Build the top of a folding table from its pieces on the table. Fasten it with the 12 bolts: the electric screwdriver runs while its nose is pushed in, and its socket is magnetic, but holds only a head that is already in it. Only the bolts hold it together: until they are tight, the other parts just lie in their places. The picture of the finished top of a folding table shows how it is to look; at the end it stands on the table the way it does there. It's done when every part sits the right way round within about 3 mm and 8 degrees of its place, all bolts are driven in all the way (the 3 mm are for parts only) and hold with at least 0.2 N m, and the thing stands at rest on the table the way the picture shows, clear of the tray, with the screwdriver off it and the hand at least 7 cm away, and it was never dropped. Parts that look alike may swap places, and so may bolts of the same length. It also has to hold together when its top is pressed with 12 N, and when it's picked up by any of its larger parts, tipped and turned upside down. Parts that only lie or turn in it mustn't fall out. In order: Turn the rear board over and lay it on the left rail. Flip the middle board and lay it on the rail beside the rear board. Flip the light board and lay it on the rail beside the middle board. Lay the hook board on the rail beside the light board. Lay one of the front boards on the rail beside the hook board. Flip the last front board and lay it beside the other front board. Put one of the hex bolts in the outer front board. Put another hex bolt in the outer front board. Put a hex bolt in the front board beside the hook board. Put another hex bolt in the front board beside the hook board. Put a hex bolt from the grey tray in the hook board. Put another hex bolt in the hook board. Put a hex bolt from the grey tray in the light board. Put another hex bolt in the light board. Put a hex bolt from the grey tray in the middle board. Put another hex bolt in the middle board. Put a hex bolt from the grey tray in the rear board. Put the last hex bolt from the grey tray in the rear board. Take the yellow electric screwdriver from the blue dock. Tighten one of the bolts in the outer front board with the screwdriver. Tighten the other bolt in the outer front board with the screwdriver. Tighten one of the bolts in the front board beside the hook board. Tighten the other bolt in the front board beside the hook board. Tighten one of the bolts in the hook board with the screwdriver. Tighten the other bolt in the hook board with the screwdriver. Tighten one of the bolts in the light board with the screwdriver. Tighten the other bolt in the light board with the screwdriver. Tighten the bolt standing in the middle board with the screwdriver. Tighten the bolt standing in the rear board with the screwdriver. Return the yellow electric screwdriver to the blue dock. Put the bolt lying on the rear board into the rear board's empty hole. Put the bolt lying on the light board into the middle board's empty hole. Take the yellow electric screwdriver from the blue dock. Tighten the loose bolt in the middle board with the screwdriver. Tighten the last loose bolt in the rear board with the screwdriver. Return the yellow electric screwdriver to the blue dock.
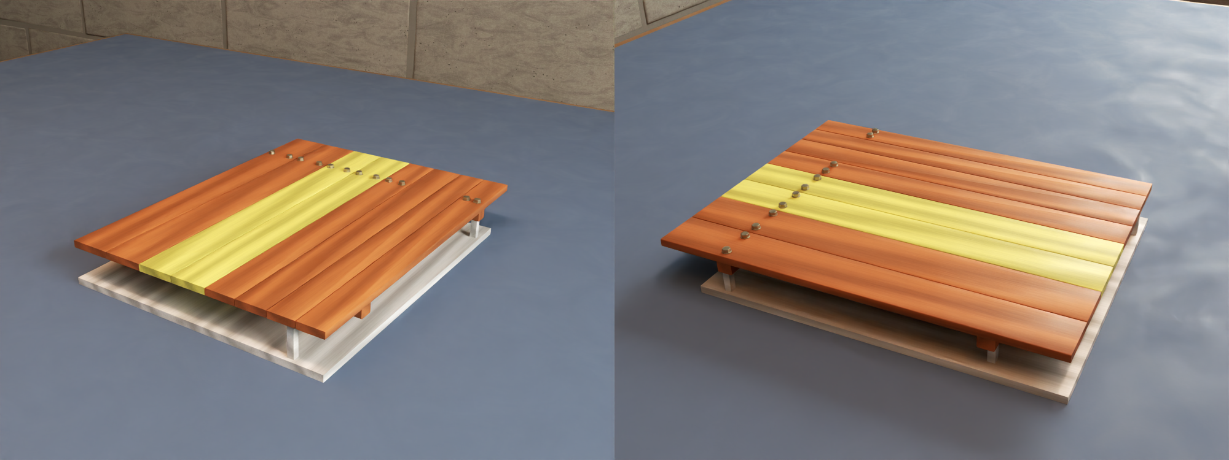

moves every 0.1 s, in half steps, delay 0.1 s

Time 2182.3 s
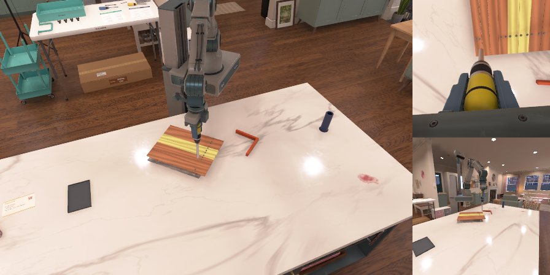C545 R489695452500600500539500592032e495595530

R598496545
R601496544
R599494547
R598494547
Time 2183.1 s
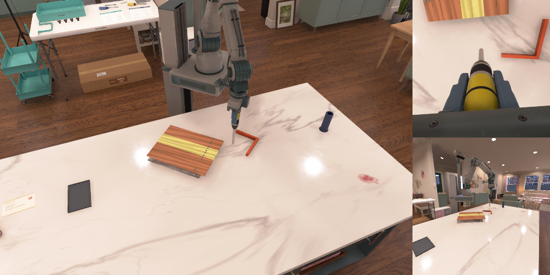C545 R529693471499600500539500592032e512586542

R601494544
R597494542
R597494542
R597494544
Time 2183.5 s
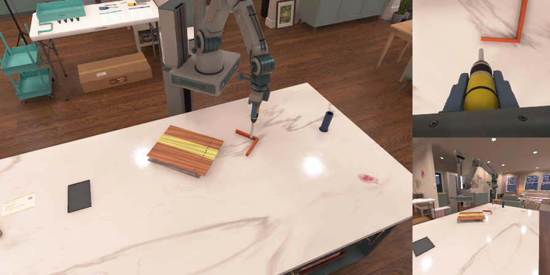C545 R551692480499600500539500592032e520585546

R599494547e532504511
R599494549
R596496546
R596496546
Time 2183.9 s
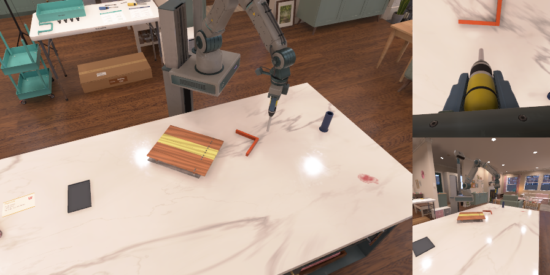C545 R571691490499600500539500592032e527586549

R596496546
R597496544
R596494546
R596492546
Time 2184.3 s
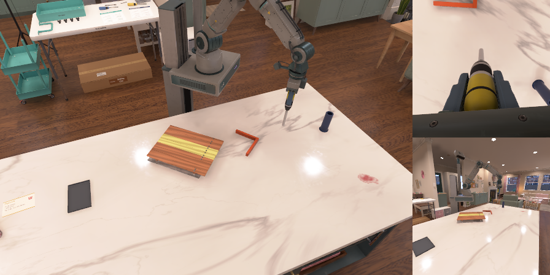C545 R591691499499600500539500592032e537588551

R597492544
R597492542
R599494543
R598496545
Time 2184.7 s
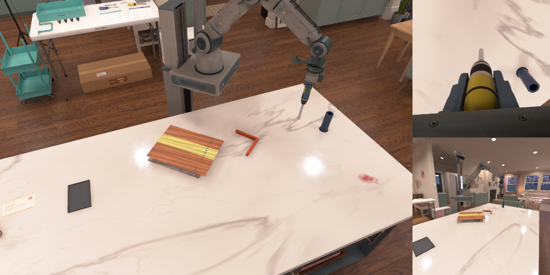C545 R612690508499600501539500592032e547593553

R599498547
R599496547
R597494548
R593494547
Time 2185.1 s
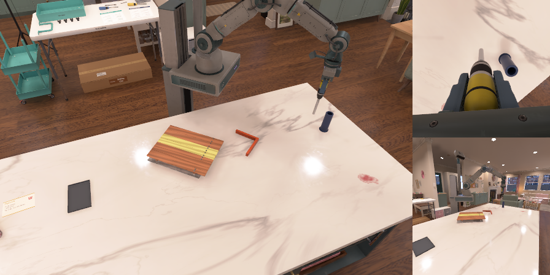C545 R632689518499600501539500592032e559601556

R593496542
R582502536
R555514523
R528518511
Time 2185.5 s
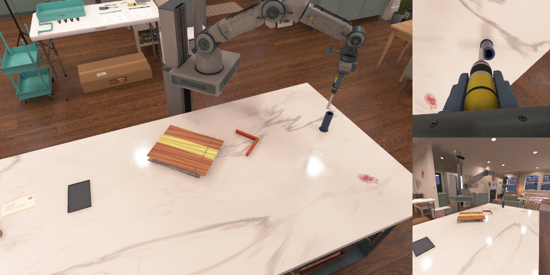C545 R652689527499600501539500592032e572614559

R507510503
hold
hold
hold
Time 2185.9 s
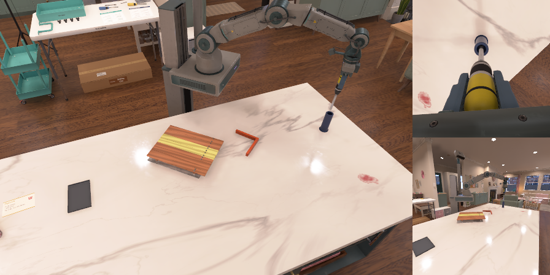C545 R655692529499600500539500592032e575618560

hold
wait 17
R502504501
R504518500
R505534498
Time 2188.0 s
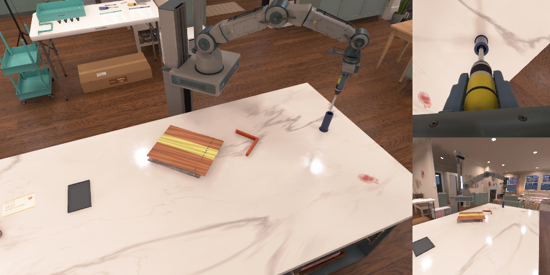C545 R655692529499600501539500592032e575618560

R505550498
R503560499
R503568499
R500568500
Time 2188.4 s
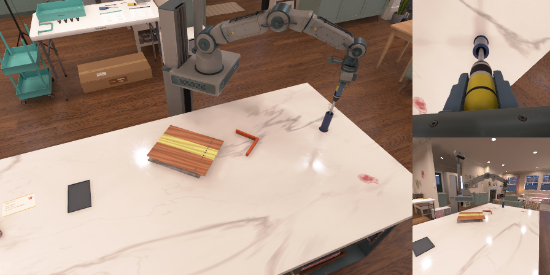C545 R656704528499600501539500592032e577623559

R497568501
R497560501
R500554500
R502542501
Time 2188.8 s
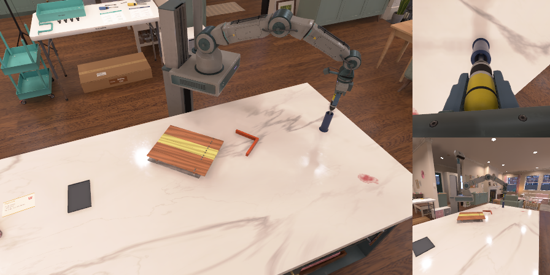C545 R656717528499600500539500592032e579628558

R500528500
R500514500
R497512501
R499512502
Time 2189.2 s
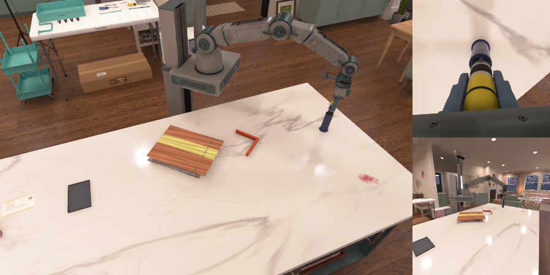C545 R656723528499600500539500592032e581632557

R499510502
R501508503
hold
hold
hold
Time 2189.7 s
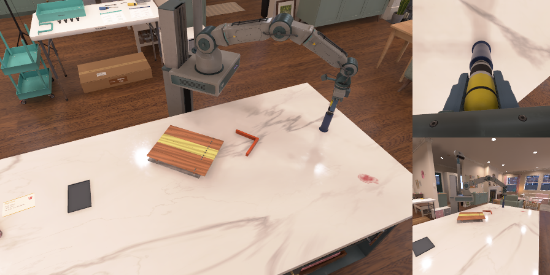C545 R656725528499600500539500592032e581633557

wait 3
R504504502501500498520
R504506502
hold
hold
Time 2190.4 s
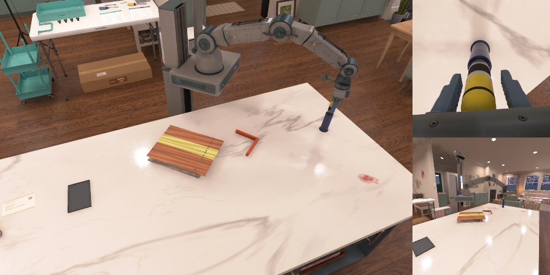C545 R657726529499600500539500592052e581633557

hold
R498492499
R498480499
R498460499
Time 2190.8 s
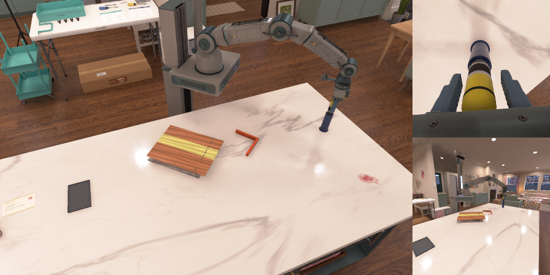C545 R656725529500600500539500592052e581633557

R500446500500500500508
R500436500
R500430500
R499430502
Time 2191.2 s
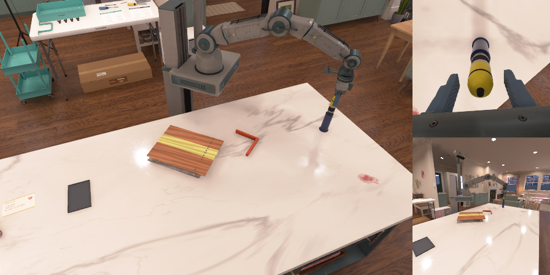C545 R656713528500600500539500592060e579627558

R500432500
R500442500
R500456500
R500474500
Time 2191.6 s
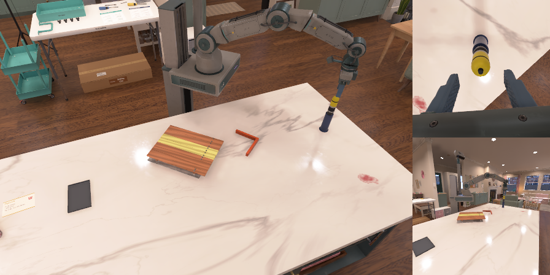C545 R656700528500600500539500592060e577622559

hold
hold
hold
hold
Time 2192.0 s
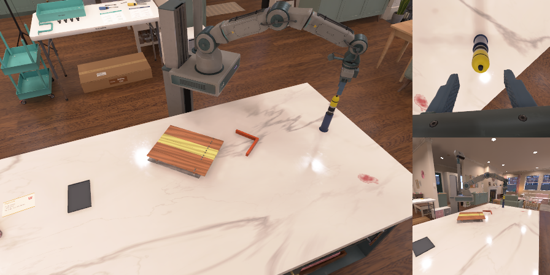C545 R656698528500600500539500592060e576621559

hold
hold
hold
hold
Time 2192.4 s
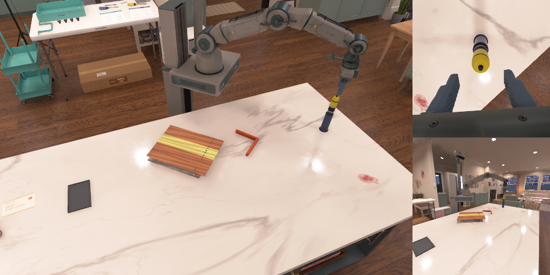C545 R656698528500600500539500592060e576621559

hold
hold
hold
hold
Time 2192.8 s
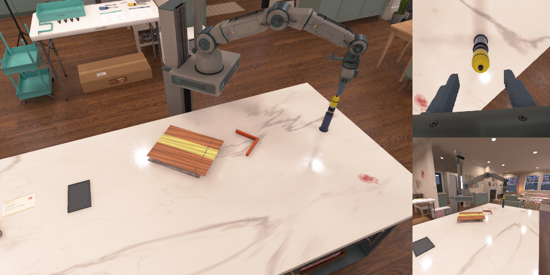C545 R656698528500600500539500592060e576621559

done
